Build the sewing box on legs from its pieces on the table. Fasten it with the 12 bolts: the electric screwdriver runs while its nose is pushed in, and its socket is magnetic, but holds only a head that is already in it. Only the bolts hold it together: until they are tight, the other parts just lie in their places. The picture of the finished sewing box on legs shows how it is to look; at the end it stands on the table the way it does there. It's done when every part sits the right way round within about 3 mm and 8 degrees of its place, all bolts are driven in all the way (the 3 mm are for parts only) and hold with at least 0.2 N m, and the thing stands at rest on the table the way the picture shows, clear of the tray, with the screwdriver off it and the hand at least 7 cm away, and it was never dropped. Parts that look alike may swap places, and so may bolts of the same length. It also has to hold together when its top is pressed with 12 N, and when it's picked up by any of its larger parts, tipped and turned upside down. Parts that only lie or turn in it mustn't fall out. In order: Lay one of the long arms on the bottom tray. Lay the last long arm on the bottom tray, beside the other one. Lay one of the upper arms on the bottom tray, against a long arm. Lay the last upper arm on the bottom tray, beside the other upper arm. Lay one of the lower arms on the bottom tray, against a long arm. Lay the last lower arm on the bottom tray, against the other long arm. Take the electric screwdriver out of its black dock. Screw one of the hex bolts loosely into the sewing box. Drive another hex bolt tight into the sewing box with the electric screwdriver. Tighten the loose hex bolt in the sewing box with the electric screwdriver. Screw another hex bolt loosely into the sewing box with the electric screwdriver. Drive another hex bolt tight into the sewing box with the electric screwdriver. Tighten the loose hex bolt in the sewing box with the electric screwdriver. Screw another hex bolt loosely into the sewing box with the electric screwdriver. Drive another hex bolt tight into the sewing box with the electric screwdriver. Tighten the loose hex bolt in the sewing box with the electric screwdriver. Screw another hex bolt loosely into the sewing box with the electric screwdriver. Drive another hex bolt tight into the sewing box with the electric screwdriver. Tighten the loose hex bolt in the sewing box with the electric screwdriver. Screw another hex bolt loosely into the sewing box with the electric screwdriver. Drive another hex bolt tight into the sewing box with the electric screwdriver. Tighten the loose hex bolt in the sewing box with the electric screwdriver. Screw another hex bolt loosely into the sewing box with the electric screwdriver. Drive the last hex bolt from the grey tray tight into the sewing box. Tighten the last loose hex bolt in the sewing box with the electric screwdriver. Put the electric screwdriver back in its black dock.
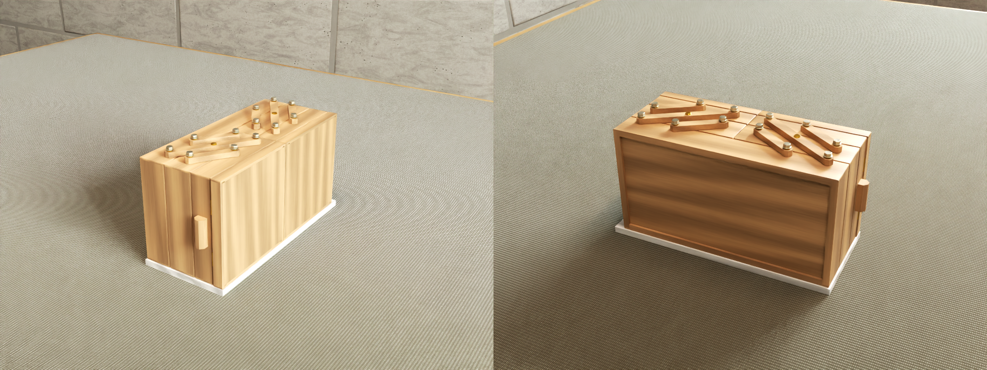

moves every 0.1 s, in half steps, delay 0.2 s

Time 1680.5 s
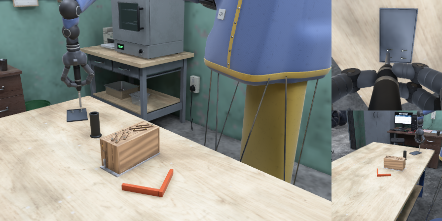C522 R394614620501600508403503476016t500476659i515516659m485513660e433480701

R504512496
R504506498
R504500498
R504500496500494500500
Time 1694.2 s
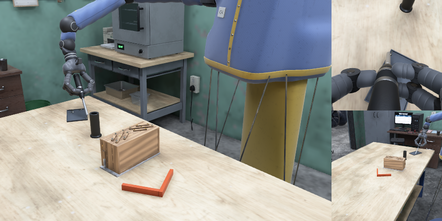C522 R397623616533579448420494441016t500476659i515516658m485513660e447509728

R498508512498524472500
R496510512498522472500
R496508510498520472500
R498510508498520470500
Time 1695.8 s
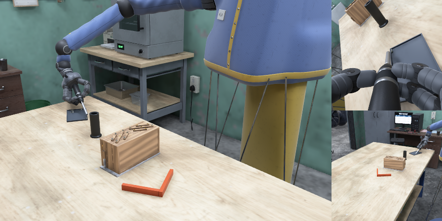C522 R393631623550546427421559484016t500476659i515516658m485513660e445526723

hold
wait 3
R504496498i500488493
hold
hold
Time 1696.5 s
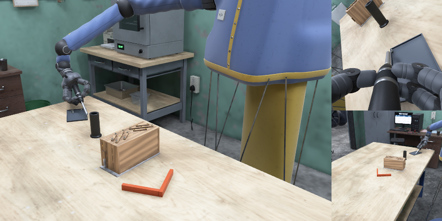C522 R393632623550546427421560484016t500476659i515516658m485513660e444527723

hold
hold
hold
hold
Rm500492496
hold
hold
hold
hold
hold
hold
hold
hold
hold
hold
hold
hold
hold
hold
hold
hold
hold
hold
hold
hold
hold
Ri500489493
hold
hold
hold
hold
hold
hold
hold
hold
hold
Ri500489494
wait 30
Rm500491495
hold
hold
hold
hold
hold
hold
hold
hold
hold
hold
hold
hold
hold
hold
hold
hold
Ri500490495
hold
hold
hold
hold
hold
R494500496
R484504494502498500500
R482508492502496500500
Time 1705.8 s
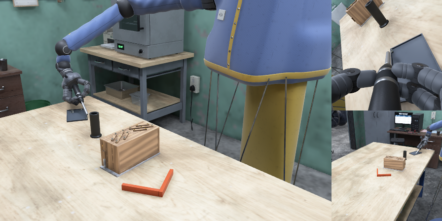C522 R393632623550546427421560484016t500476659i515516658m485513660e444527722

R488508492
R498506494
R504506498
R510504498
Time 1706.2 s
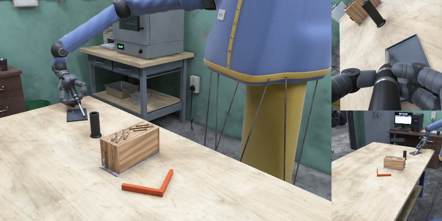C522 R389634622551546428422560483016t500476659i515516658m485513660e440527717

R514500498
R514498498
R512496498
R510496498
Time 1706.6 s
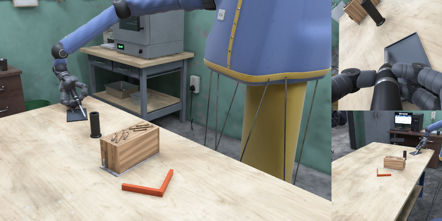C522 R391635622551546428422560483015t500476659i515516658m485513660e441528718

hold
hold
hold
hold
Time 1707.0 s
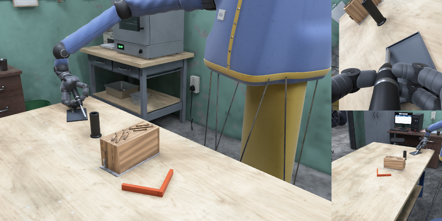C522 R392635622551546427422560483016t500476659i515516658m485513660e442529719

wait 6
R504496498
hold
Ri500490496
R504496496
Rm500491494
hold
hold
hold
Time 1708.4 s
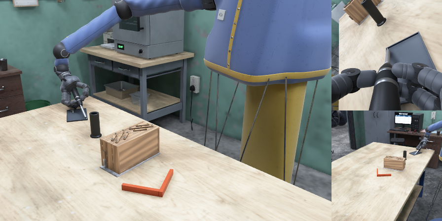C522 R392635621551546427422560483016t500476659i515516658m485513660e442529719

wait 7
Rm500490494
hold
hold
R504496500500496504500
R504496498492490514500
R504496498488486524500
R504496498486484528500
R504496498486484528500
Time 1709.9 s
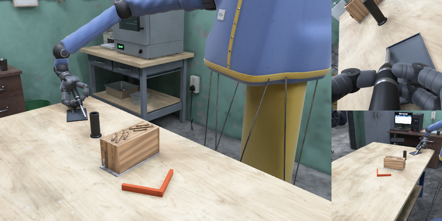C522 R392635621551546428419553477016t500476659i515516658m485513660e442528719

R504496498486484528500
R504496498486484528500i500491497m500490493
R504496498486486530500
R504496498484486530500
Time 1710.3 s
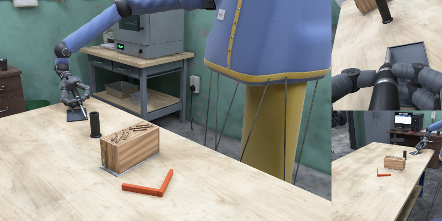C522 R392635621549548428413532462016t500476659i515516658m485513660e443526721

R506496498486484528500
R504496498486484528500
R504496498486484528500
R506496498486486528500
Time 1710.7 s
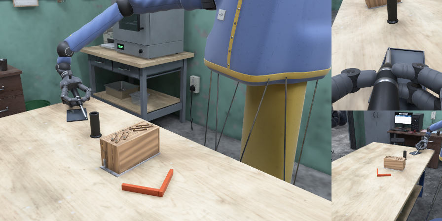C522 R392635621547550427414505449016t500476659i515516658m485513660e444524723

R504496498486486528500
R504496500486484528500
R504496498484484530500
R504496498484486530500
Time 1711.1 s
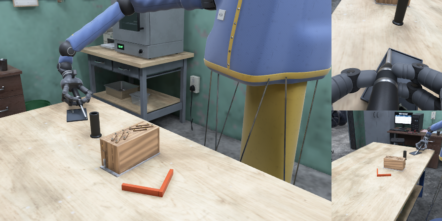C522 R393635621545550426421484441016t500476659i515516658m485513660e445523725

R504496500486486528500
R504496498486486528500t500513493
R502496498486484528500
R504498500486484528500
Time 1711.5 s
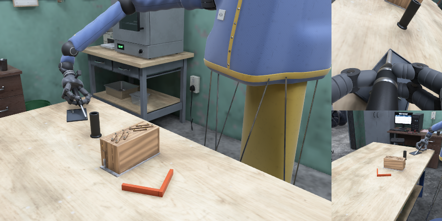C522 R393635621542550424434460437016t500476659i515516658m485513660e447522728

R504498498486486528500
R504496498486486528500
R504496498486486528500
R504498498486484530500
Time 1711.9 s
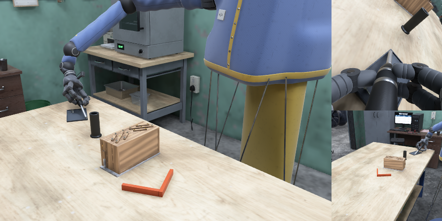C522 R393635621540549423451440436016t500476659i515516658m485513660e448521729

R504498500486484528500i500492498
R504498500488488524500
R504498498494494514500
hold
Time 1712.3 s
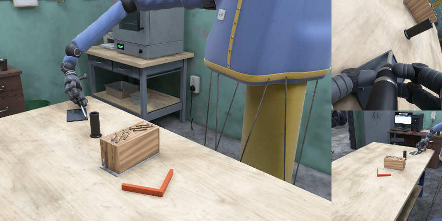C522 R393635621539548421472425440016t500476660i515516658m485513660e449521730

hold
R504496498
Re526610506
hold
